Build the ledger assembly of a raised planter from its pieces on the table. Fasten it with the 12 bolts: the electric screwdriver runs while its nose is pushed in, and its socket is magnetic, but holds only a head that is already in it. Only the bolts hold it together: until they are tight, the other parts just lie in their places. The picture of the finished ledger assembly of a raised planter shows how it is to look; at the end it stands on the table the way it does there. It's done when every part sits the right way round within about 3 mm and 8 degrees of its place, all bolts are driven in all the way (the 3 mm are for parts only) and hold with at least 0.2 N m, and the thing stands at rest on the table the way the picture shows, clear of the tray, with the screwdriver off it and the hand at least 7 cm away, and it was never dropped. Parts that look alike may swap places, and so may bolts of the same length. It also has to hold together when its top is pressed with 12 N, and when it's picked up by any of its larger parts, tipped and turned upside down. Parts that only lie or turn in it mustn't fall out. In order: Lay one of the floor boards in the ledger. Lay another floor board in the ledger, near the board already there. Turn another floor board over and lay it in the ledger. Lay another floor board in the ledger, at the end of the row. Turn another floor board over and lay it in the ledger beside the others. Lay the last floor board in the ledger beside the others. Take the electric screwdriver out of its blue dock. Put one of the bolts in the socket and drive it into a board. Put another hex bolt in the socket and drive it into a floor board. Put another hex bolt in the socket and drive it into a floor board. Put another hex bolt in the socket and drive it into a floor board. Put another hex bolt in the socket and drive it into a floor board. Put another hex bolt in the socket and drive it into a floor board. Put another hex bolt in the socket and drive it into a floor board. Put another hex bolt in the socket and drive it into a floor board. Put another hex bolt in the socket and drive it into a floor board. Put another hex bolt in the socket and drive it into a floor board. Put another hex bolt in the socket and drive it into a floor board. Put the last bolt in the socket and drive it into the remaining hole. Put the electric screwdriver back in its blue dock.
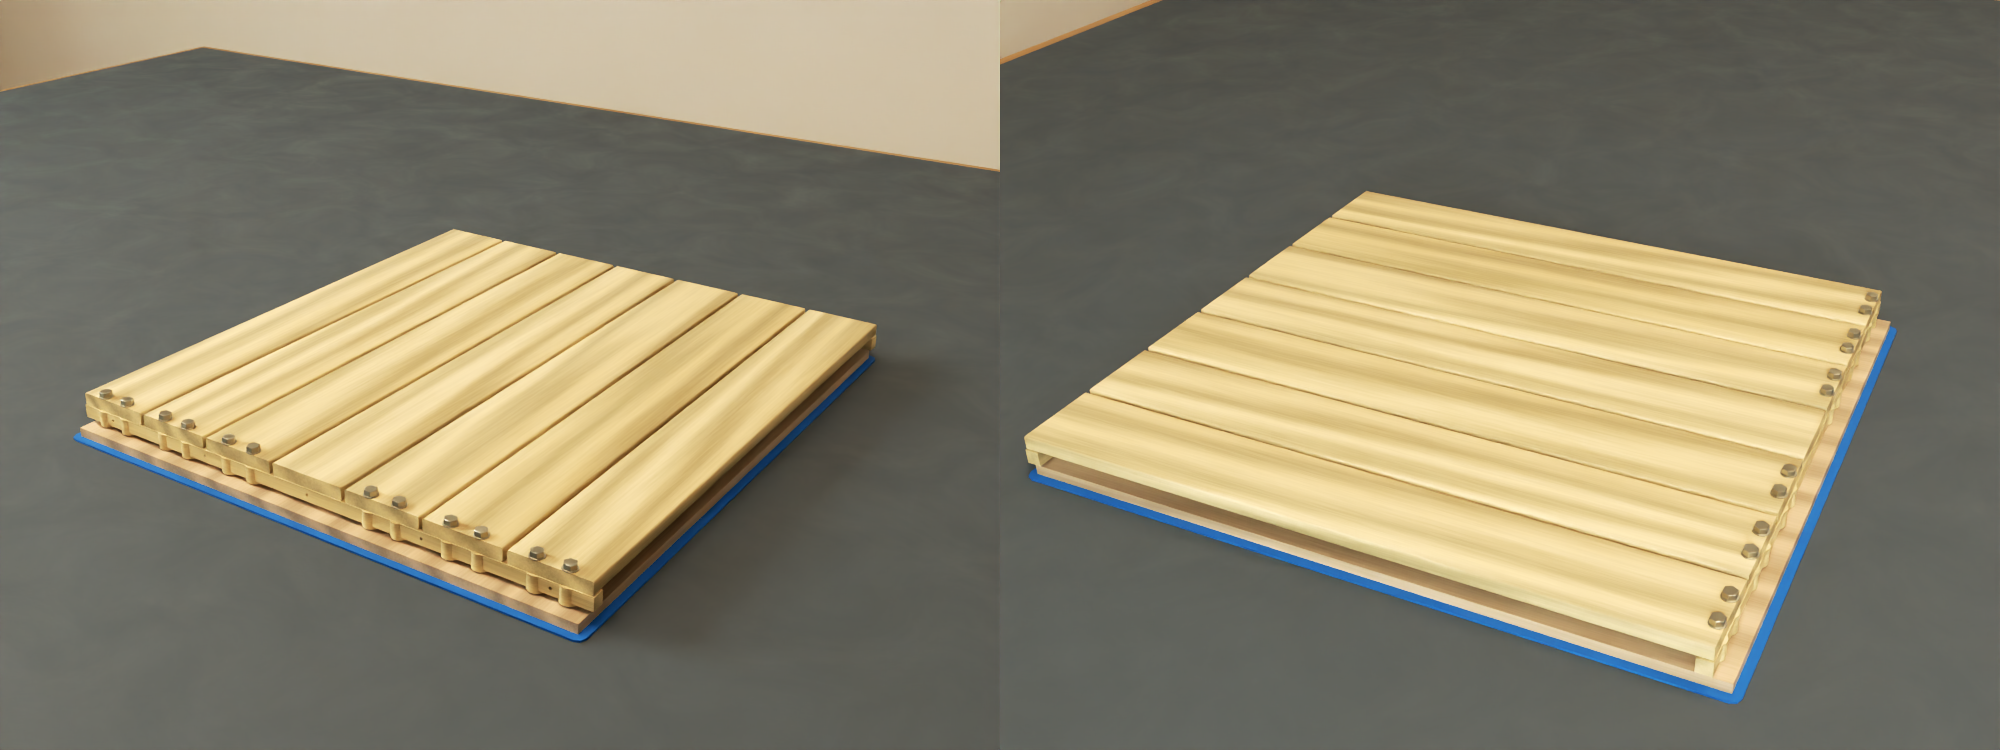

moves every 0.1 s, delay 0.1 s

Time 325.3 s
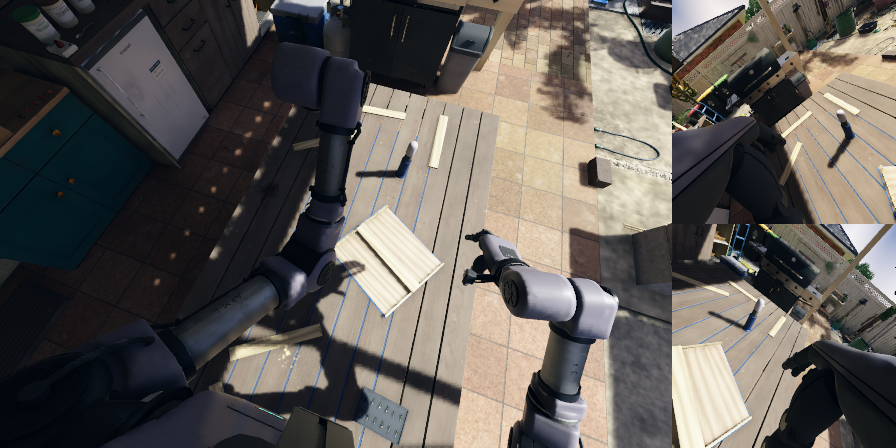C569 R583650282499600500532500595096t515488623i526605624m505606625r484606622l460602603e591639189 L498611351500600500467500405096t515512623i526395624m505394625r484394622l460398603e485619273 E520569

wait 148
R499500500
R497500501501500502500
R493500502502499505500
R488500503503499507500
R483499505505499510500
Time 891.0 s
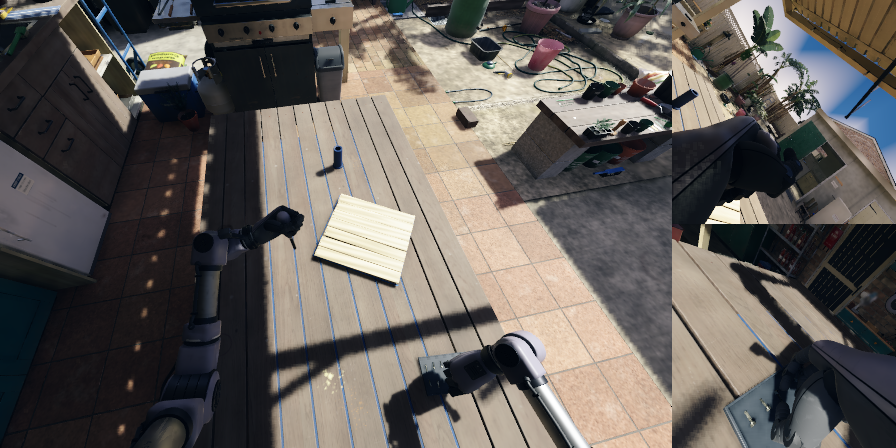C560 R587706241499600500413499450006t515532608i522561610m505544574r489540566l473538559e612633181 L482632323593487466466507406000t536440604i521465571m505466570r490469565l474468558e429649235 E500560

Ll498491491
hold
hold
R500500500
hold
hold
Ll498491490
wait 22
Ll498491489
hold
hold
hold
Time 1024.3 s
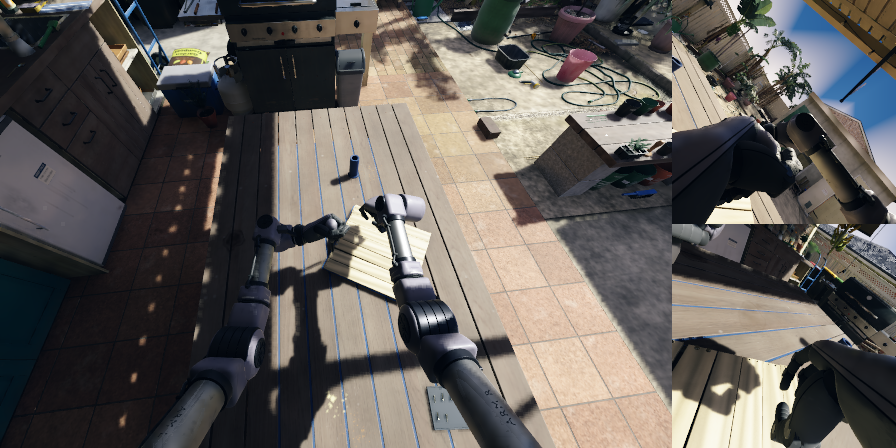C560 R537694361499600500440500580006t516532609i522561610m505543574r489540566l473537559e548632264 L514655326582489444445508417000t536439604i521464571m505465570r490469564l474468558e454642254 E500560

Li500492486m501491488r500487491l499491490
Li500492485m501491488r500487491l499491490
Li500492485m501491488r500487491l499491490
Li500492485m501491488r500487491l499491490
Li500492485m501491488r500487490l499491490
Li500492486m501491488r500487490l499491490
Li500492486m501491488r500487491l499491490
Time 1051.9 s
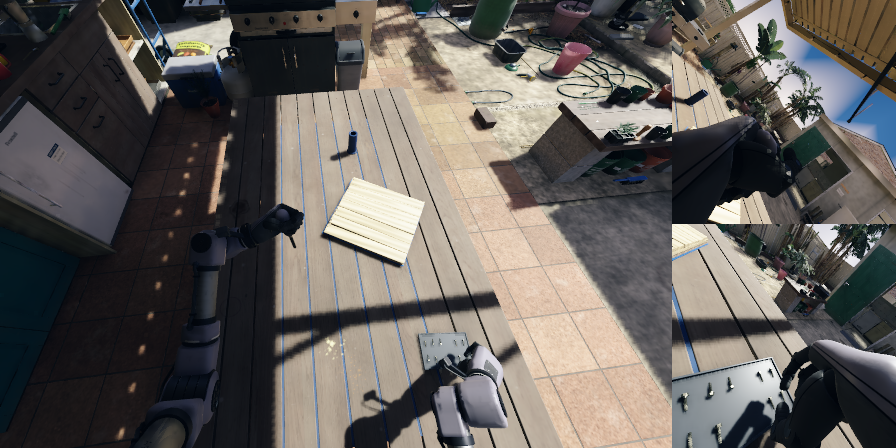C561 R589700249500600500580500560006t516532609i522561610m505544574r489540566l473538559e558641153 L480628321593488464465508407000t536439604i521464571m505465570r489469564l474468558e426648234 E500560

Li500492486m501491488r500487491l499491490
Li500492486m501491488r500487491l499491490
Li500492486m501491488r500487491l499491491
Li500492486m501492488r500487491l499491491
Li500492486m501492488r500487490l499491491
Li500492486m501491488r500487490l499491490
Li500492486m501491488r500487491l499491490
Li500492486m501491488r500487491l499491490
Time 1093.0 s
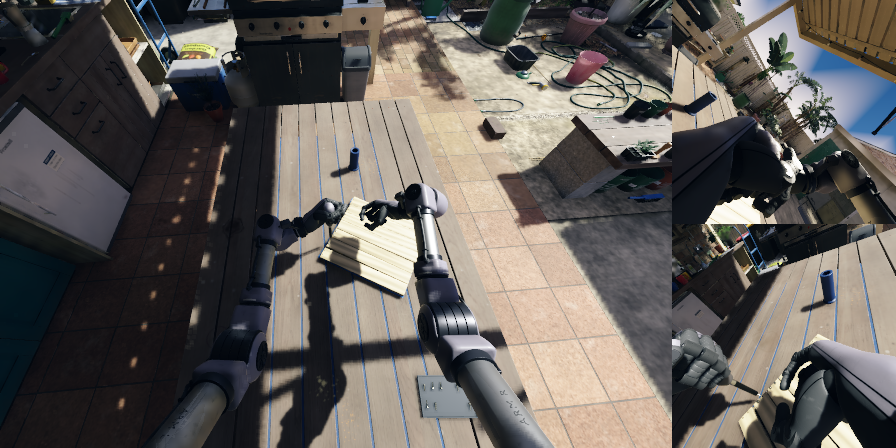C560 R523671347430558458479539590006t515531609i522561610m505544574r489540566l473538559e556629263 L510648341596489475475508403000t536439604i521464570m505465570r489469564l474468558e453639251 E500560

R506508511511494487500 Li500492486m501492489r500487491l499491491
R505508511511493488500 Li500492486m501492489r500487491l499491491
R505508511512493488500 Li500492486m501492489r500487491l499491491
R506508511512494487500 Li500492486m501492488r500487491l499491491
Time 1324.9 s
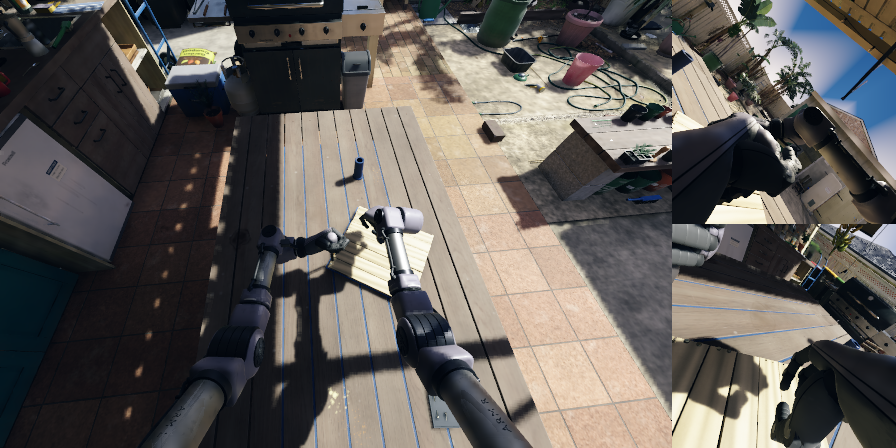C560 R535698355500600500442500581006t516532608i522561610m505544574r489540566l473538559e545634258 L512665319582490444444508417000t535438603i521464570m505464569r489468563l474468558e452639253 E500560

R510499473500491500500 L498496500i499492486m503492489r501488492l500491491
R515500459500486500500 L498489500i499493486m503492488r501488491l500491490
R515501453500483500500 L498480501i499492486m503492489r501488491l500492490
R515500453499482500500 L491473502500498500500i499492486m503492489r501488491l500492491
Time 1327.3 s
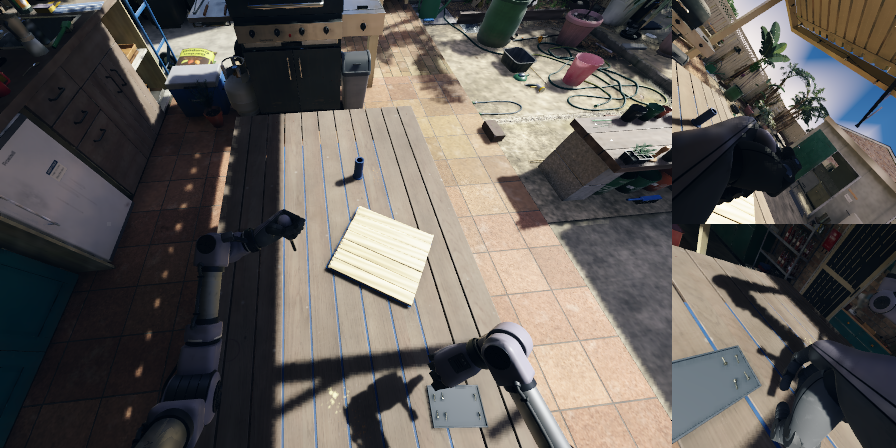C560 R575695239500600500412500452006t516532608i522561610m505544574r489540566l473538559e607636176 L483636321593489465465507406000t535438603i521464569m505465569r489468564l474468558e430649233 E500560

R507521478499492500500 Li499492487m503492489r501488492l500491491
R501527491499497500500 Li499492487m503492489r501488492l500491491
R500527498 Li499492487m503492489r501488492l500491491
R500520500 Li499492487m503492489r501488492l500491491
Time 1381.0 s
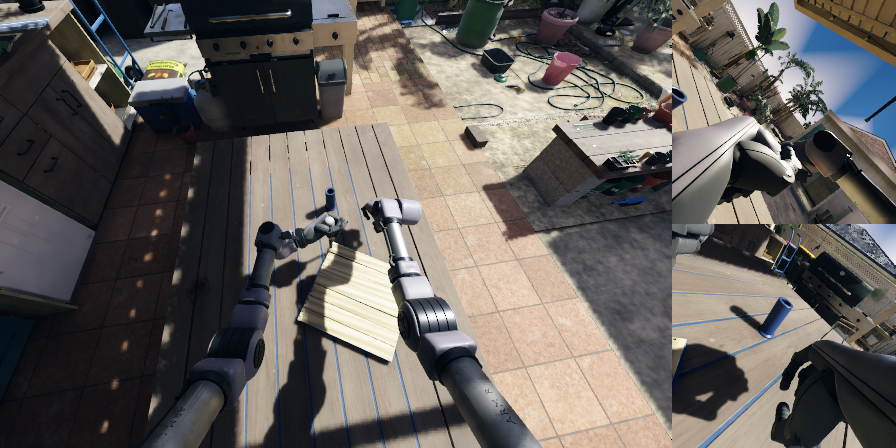C560 R532694365499600500450500587006t515532608i522561610m505544574r489540566l473537559e543627267 L508659336593489465466507406000t535437604i521463569m505464569r489468563l474468557e449638254 E500560

Li498493487m503492489r501488492l500491491
Li498493487m503492489r501488492l500491491
Li498493487m503492489r501488492l500491491
Li498492487m503492489r501488492l500491491
Li498492487m503492489r501488492l500491491
Li498492487m503492489r501488492l500491491
Li498493487m503492489r501488492l500491491
Li498493487m503492489r501488492l500491491
Li498493487m503492489r501488492l500491491
Li498492487m503492489r501488492l500491491
L501500500i498492487m503492489r501488492l500491491
L501500499i498492487m503492489r501488492l500491491
L501500499i498493487m503492489r501488492l500491491
L501500499i498493487m503492489r501488492l500491491
L500500499i498493487m503492489r501488492l500491491
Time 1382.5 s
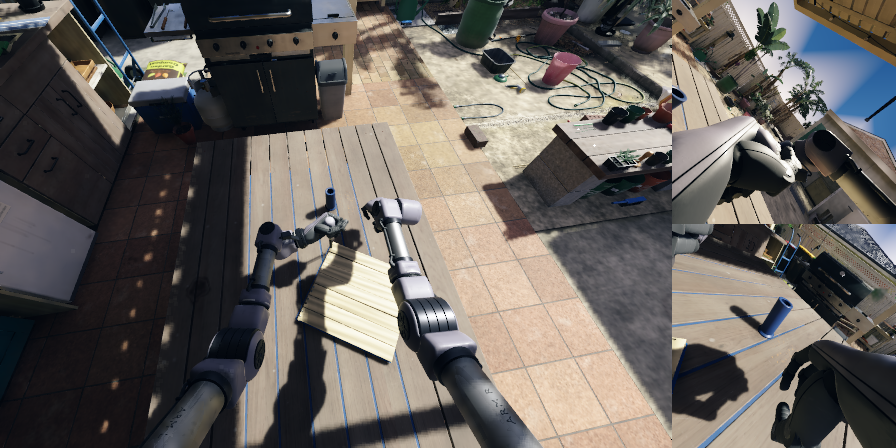C560 R533692359499600500451500587006t515532608i522561610m505544574r489540566l473537559e543625262 L509657330593490465465508407000t535437604i521463569m505464569r489468563l474468557e450637249 E500560

L499500500i498492487m503492489r501488492l500491491
Li498492487m503492489r501488491l500491491
L499501501i498492487m503492489r501488491l500491491
Li498493487m503492489r501488492l500491491
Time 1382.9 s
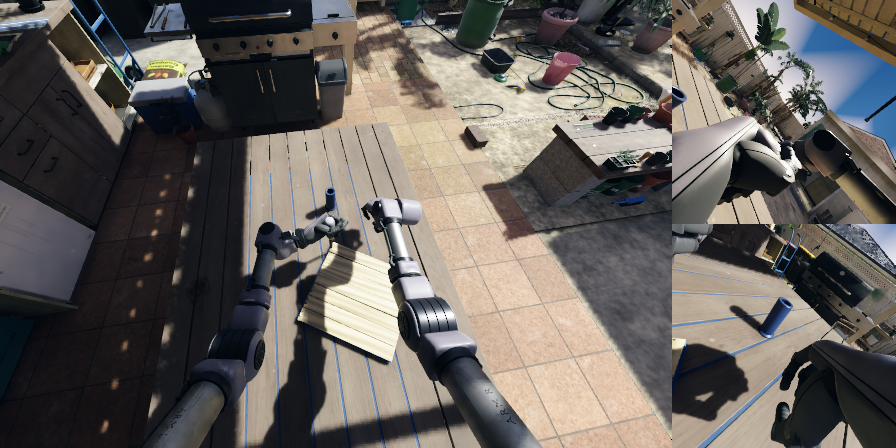C560 R533692359499600500451500587006t515532608i522561610m505544574r489540566l473537559e543625262 L509657330593489465465508407000t535437604i521463569m505464569r489468563l474468557e449637249 E500560

L500500501i498493487m503492489r501488492l500491491
L501500501i498492487m503492489r501488492l500491491
Li498492487m503492489r501488492l500491491
L501500499i498492487m503492489r501488492l500491491
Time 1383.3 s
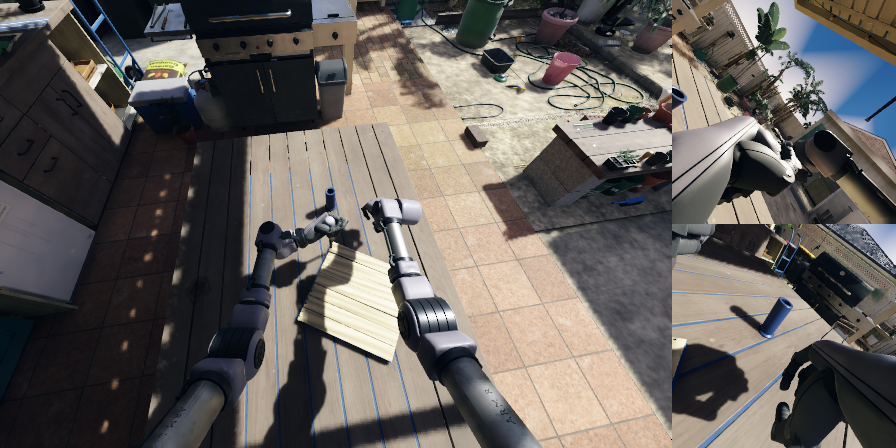C560 R533692359499600500451500587006t515532608i522561610m505544574r489540566l473537559e543625262 L509657331593490465465507406000t535437604i521463569m505464569r489468563l474468557e449637249 E500560

Li498493487m503492489r501488492l500491491
Li498493487m503492489r501488492l500491491
L499499499i498492487m503492489r501488492l500491491
Li498492487m503492489r501488492l500491491
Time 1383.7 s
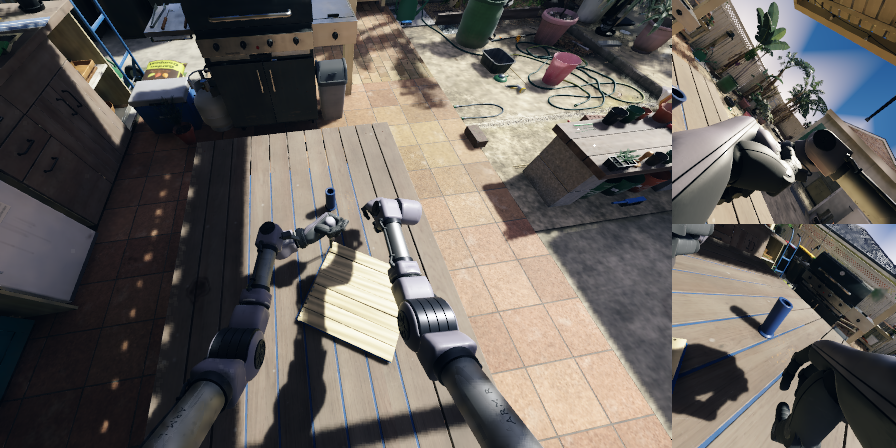C560 R533692359499600500451500587006t515532608i522561610m505544574r489540566l473537559e543625262 L509657330593490465465507406000t535438604i521463569m505464569r489468563l474468557e450637249 E500560

L499500500i498492487m503492489r501488492l500491491
L499500502i498493487m503492489r501488492l500491491
Li498493487m503492489r501488492l500491491
L499501501i498493487m503492489r501488492l500491491
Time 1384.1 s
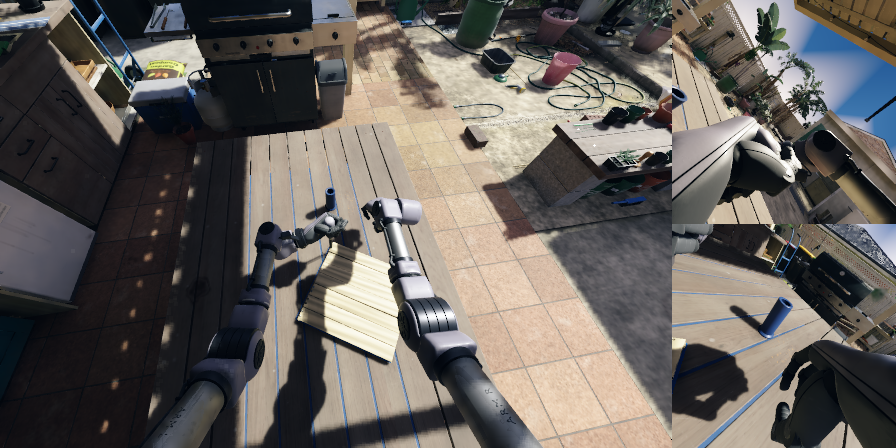C560 R533692359499600500451500587006t515532608i522561610m505544574r489540566l473537559e543625262 L509657330593489465465507406000t535437604i521463569m505464569r489468563l474468557e449637249 E500560

Li498492487m503492490r501488492l500491491
L499500500i498492487m503492490r501488492l500491491
L499500500i498492487m503492489r501488492l500491491
Li498493487m503492489r501488492l500491491
R500500500 Li498493487m503492489r501488492l500491491
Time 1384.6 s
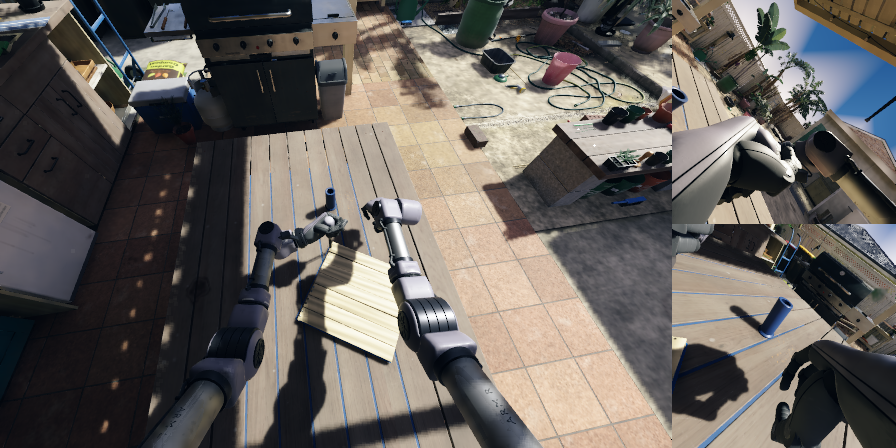C560 R533692359499600500451500587006t515532608i522561610m505544574r489540566l473537559e543625262 L509657331593489465465507406000t535437604i521463569m505464569r489468563l474468557e449637249 E500560

Li498493486m503492489r501488492l500491491
Li498492487m503492489r501488491l500491491
Li498492487m503492489r501488491l500491491
Li498492487m503492489r501488492l500491491
Li498493487m503492489r501488492l500491491
Li498493487m503492489r501488492l500491491
Li498493487m503492489r501488492l500491491
Li498492487m503492489r501488492l500491491
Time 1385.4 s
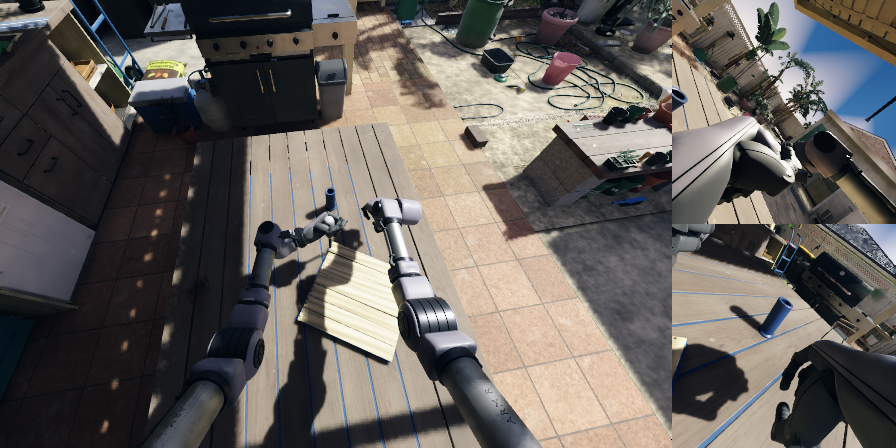C560 R533692359499600500451500587006t515532608i522561610m505544574r489540566l473537559e543625262 L509657331593490465465507406000t535437604i521463569m505464569r489468563l474468558e449637249 E500560

Li498492487m503492489r501488492l500491492
Li498492487m503492489r501488492l500491492
Li498493487m503492489r501488492l500491491
L500500499i498493486m503492489r501488491l500491491
Li498493486m503492489r501488491l500491491
L501500499i498492487m503492489r501488492l500491491
L502500499i498492487m503492489r501488492l500491491
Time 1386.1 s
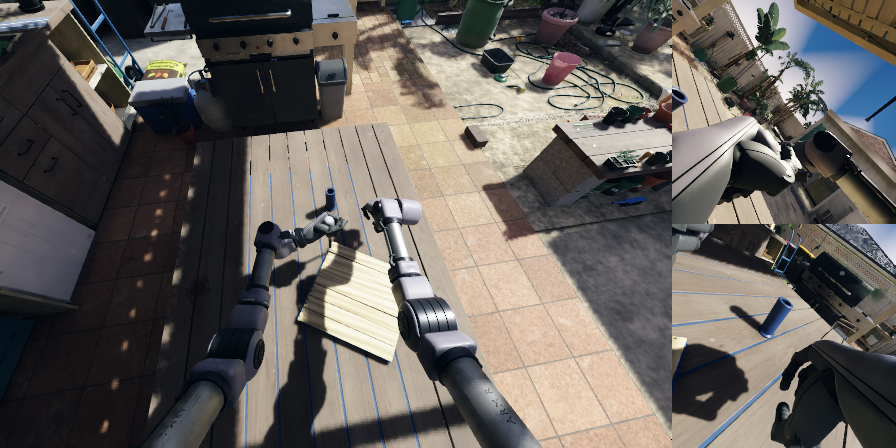C560 R533692359499600500451500587006t515532608i522561610m505544574r489540566l473537559e543625262 L509657331593490465465507406000t535437604i521463569m505464569r489468563l474468557e449637249 E500560

Li498492487m503492489r501488492l500491491
L501500499i498493487m503492489r501488492l500491491
Li498493487m503492489r501488492l500491491
L500500499i498492487m503492489r501488492l500491491
L499500500i498492487m503492489r501488492l500491491
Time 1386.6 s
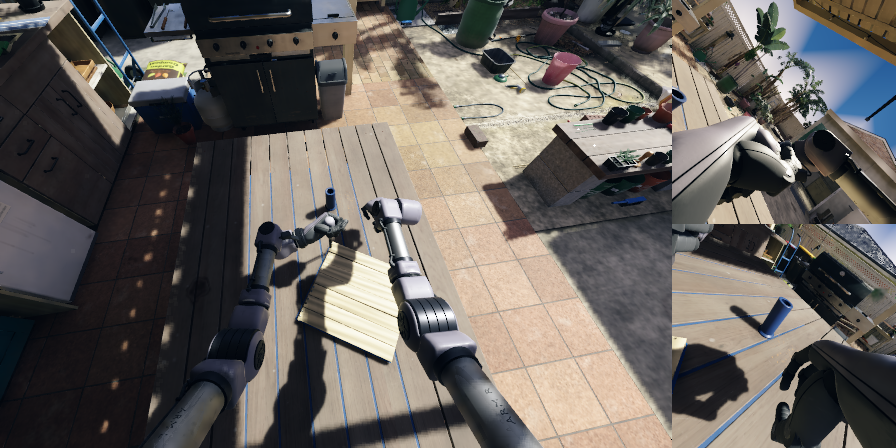C560 R533692359499600500451500587006t515532608i522561610m505544574r489540566l473537559e543625261 L509657330593490465465508407000t535437604i521463569m505464569r489468563l474468557e449637249 E500560

Li498492487m503492489r501488492l500491491
L500499502i498493487m503492489r501488492l500491491
Li498493487m503492489r501488492l500491491
L502500501i498492487m503492489r501488492l500491491
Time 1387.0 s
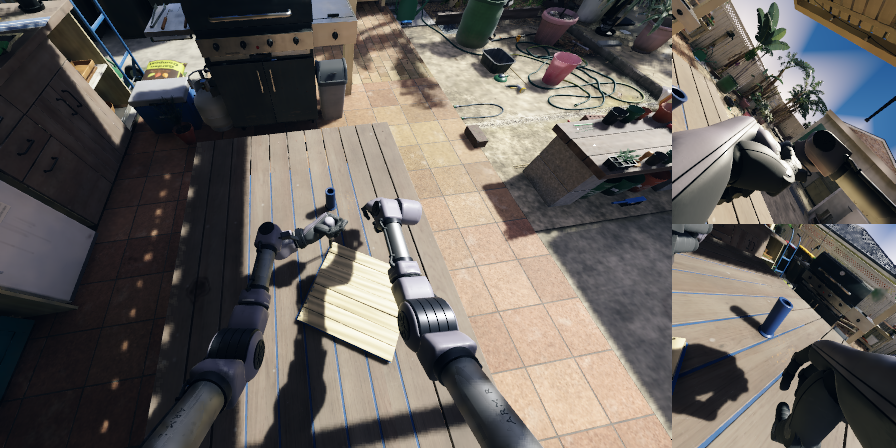C560 R533692359499600500451500587006t515532608i522561610m505544574r489540566l473537559e543625262 L509657330593489465465507406000t535437604i521463569m505464569r489468563l474468557e449637249 E500560

L502501500i498492487m503492489r501488492l500491491
L501501499i498492487m503492489r501488492l500491491
L500501498i498493487m503492489r501488492l500491491
Li498493487m503492489r501488492l500491491
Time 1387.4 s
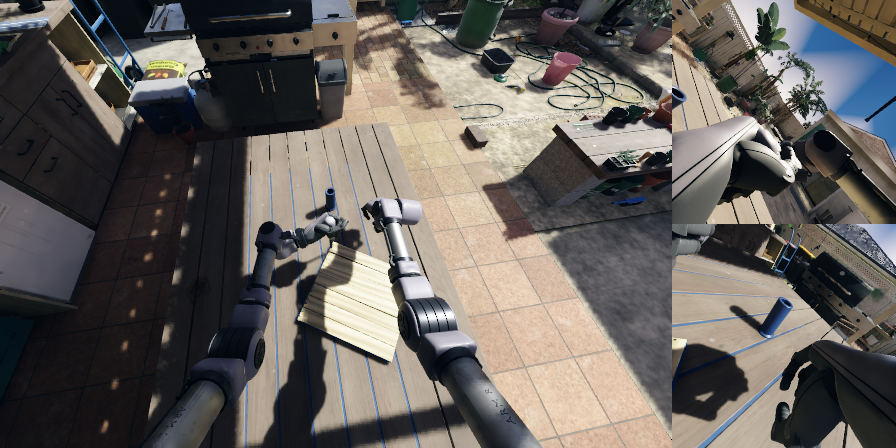C560 R533692359499600500451500587006t515532608i522561610m505544574r489540566l473537559e543625262 L509657330593490465465508406000t535437604i521463569m505464569r489468563l474468557e450637249 E500560

L499500499i498492487m503492489r501488491l500491491
L498500499i498492487m503492489r501488491l500491491
L498501500i498492487m503492489r501488492l500491491
L499501501i498493487m503492489r501488492l500491491
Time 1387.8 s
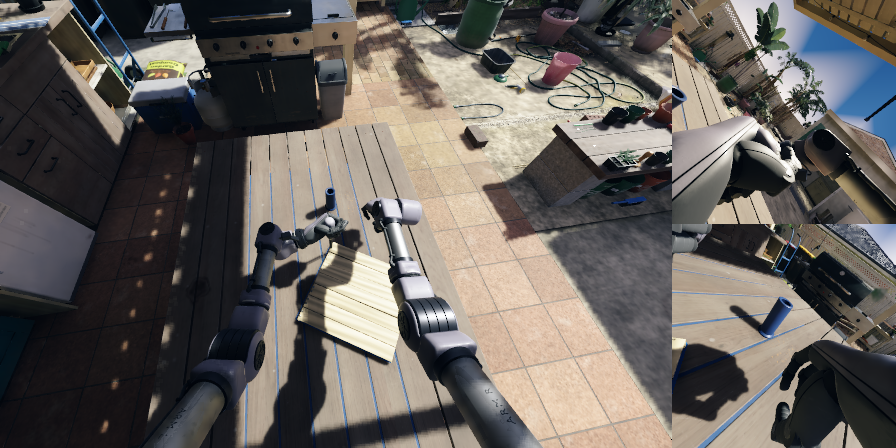C560 R533692359499600500451500587006t515532608i522561610m505544574r489540566l473537559e543625262 L509657330593490465465508407000t535437604i521463569m505464569r489468563l474468557e449637249 E500560

L499500502i498493487m503492489r501488492l500491491
L500500502i498493487m503492489r501488492l500491491
Li498492487m503492489r501488492l500491491
L501500501i498492487m503492489r501488492l500491491
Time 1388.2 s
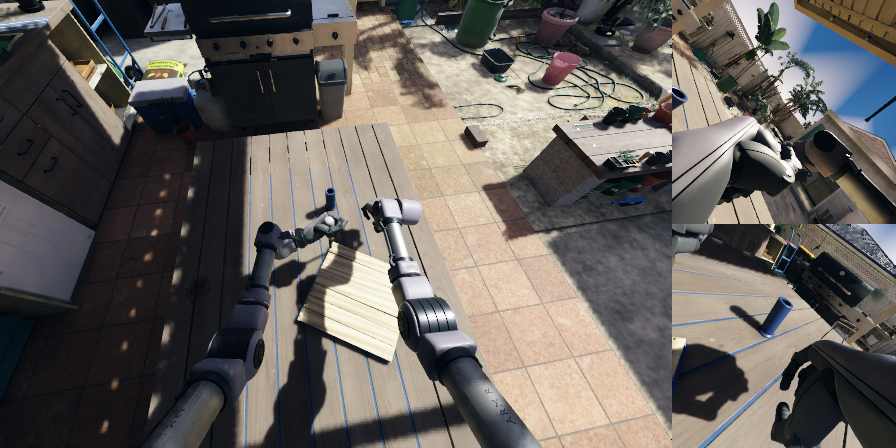C560 R533692359499600500451500587006t515532608i522561610m505544574r489540566l473537559e543625262 L509657331593490465465507406000t535437604i521463569m505464569r489468563l474468557e449636249 E500560

L502500500i498493487m503492489r501488492l500491491
L502499499i498493486m503492489r501488492l500491491
L501499498i498493486m503492489r501488492l500491491
Li498492487m503492489r501488492l500491491
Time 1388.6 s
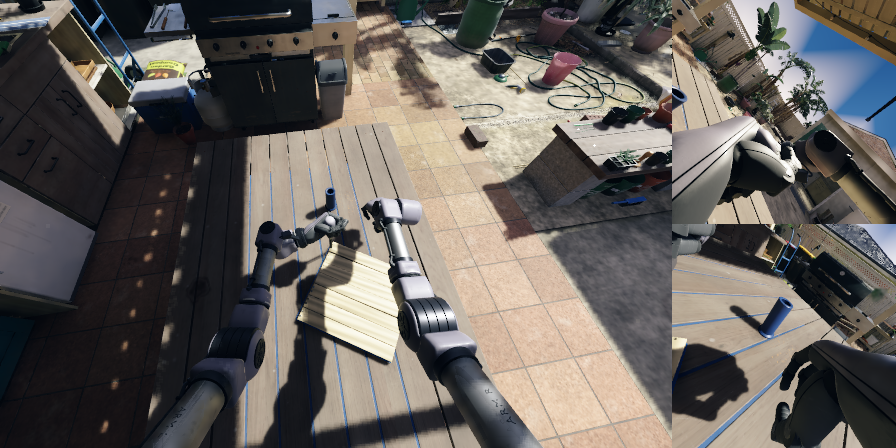C560 R533692359499600500451500587006t515532608i522561610m505544574r489540566l473537559e543625262 L509657331593490465465507406000t535437604i521463569m505464569r489468563l474468557e450637249 E500560

L500500499i498492487m503492489r501488492l500491491
Li498492487m503492489r501488492l500491491
L499501499i498493487m503492489r501488492l500491491
L498501499i498493487m503492489r501488492l500491491
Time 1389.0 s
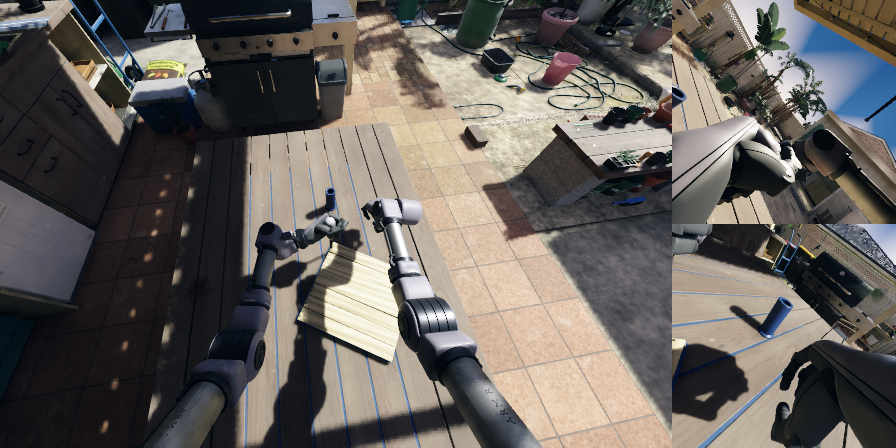C560 R533692359499600500451500587006t515532608i522561610m505544574r489540566l473537559e543625262 L509657330593489465465508407000t535437604i521463569m505464569r489468563l474468557e450637249 E500560

Li498492487m503492489r501488492l500491491
L498501501i498492487m503492489r501488492l500491491
Li498492487m503492489r501488491l500491491
L499501501i498492487m503492489r501488491l500491491
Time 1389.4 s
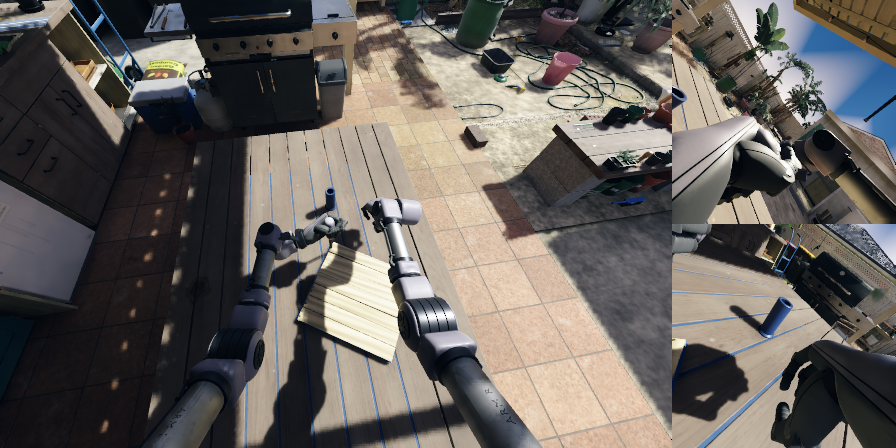C560 R533692359499600500451500587006t515532608i522561610m505544574r489540566l473537559e543625262 L509657330593489465465508407000t535437604i521463569m505464569r489468563l474468557e449637249 E500560

L499500501i498492487m503492489r501488492l500491491
Li498492487m503492490r501488492l500491491
L498500501i498492487m503492490r501488492l500491491
Li498492487m503492489r501488492l500491491
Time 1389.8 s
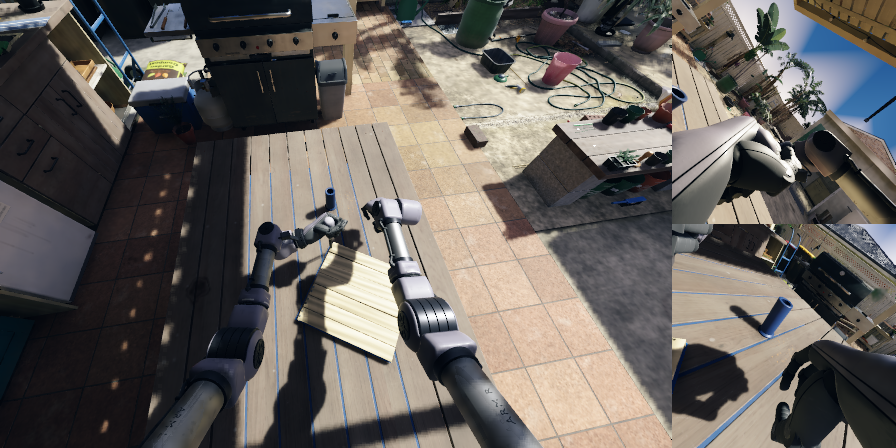C560 R533692359499600500451500587006t515532608i522561610m505544574r489540566l473537559e543625262 L509657330593489465465508407000t535437604i521463569m505464569r489468563l474468557e449637249 E500560

Li498492487m503492489r501488492l500491491
Li498492487m503492489r501488492l500491491
Li498493487m503492489r501488491l500491491
Li498493487m503492489r501488491l500491491
Li498492487m503492489r501488492l500491491
Li498492487m503492489r501488492l500491491
Li498492487m503492489r501488492l500491491
Li498492487m503492489r501488492l500491491
Li498492487m503492489r501488492l500491491
Li498492487m503492489r501488492l500491491
Li498492487m503492489r501488492l500491491
Li498492487m503492489r501488492l500491491
L501502500i498492487m503492489r501488491l500491491
L502503500i498492487m503492489r501488491l500491491
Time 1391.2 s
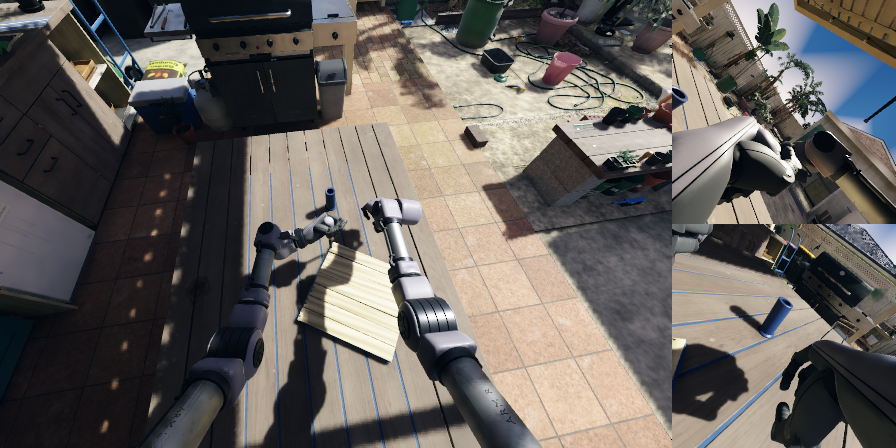C560 R533692359499600500451500587006t515532608i522561610m505544574r489540566l473537559e543625262 L509657330593489465465508406000t535437604i521463569m505464569r489468563l474468557e449636249 E500560

L502504499i498493487m503492489r501488492l500491491
L501504499i498493487m503492490r501488492l500491491
L500504498i498492487m503492490r501488492l500491491
L500504498i498492487m503492489r501488492l500491491
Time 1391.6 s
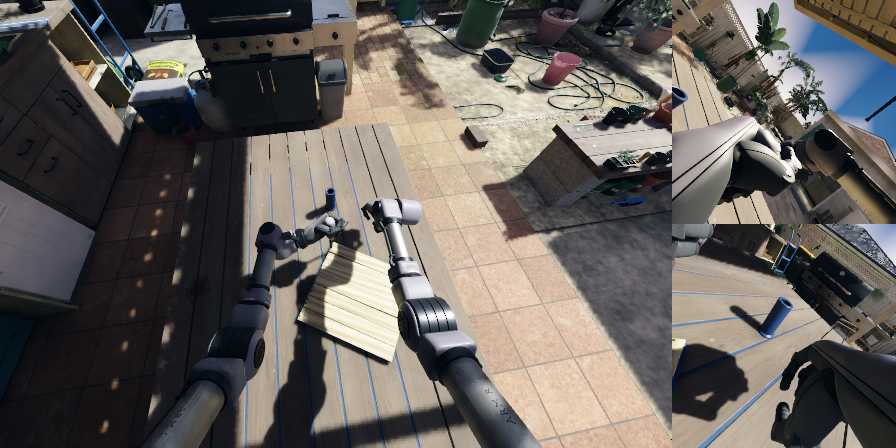C560 R533692359499600500451500587006t515532608i522561610m505544574r489540566l473537559e543625261 L509658330593490465465508406000t535437604i521463569m505464569r489468563l474468557e449637249 E500560

Li498492487m503492489r501488492l500491491
L499504498i498493487m503492489r501488492l500491491
Li498493487m503492489r501488492l500491491
Li498493487m503492489r501488492l500491491
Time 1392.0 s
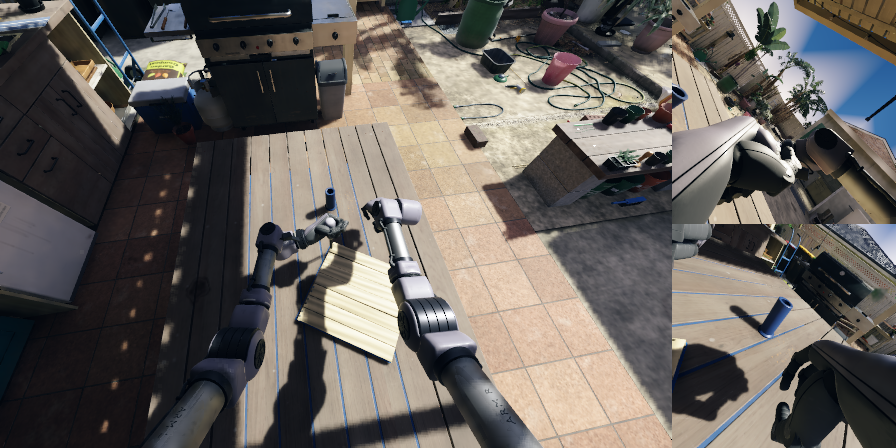C560 R533692359499600500451500587006t515532608i522561610m505544574r489540566l473537559e543625261 L510658330593490465465508406000t535437604i521463569m505464569r489468563l474468557e450637249 E500560

Li498492487m503492489r501488492l500491491
Li498492487m503492489r501488491l500491491
Li498493487m503492489r501488491l500491491
Li498493487m503492489r501488492l500491491
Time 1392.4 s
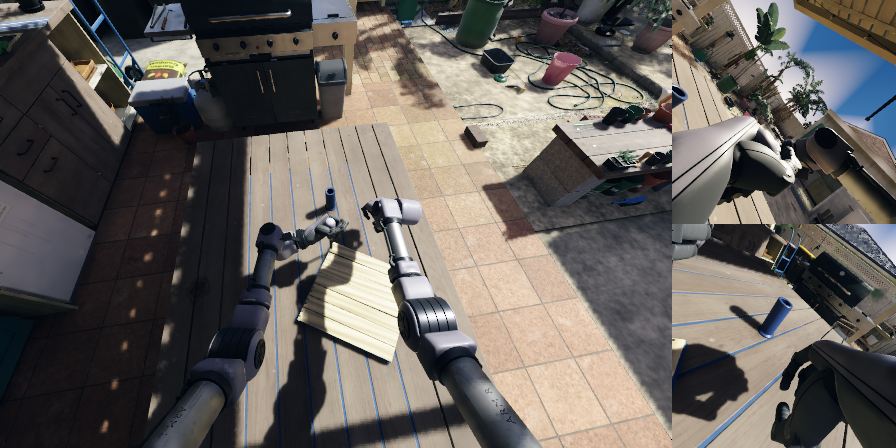C560 R533692359499600500451500587006t515532608i522561610m505544574r489540566l473537559e543625261 L510658330593490465465508407000t535437604i521463569m505464569r489468563l474468557e449637249 E500560

L499504499i498493487m503492489r501488492l500491491
Li498492487m503492489r501488492l500491491
Li498492487m503492489r501488492l500491491
Li498493487m503492489r501488492l500491491
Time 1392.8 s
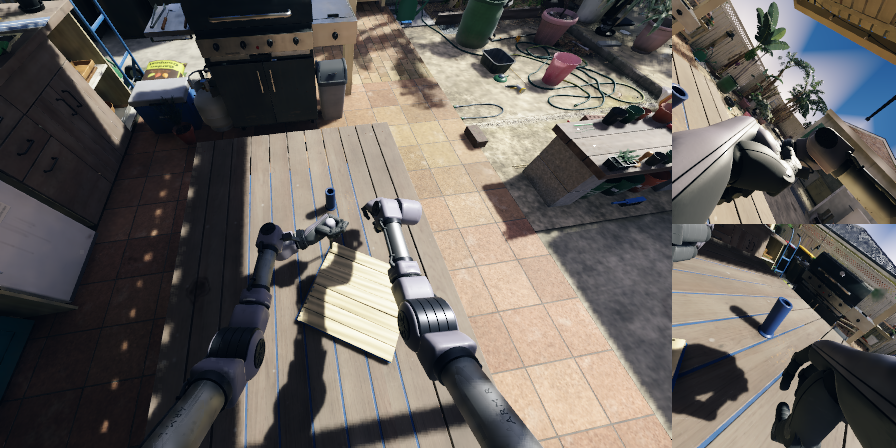C560 R533692359499600500451500587006t515532608i522561610m505544574r489540566l473537559e543625261 L510658330593490465465508406000t535437604i521463569m505464569r489468563l474468557e449637249 E500560

Li498493487m503492489r501488492l500491491
Li498493487m503492489r501488492l500491491
Li498492487m503492489r501488491l500491491
Li498492487m503492489r501488491l500491491
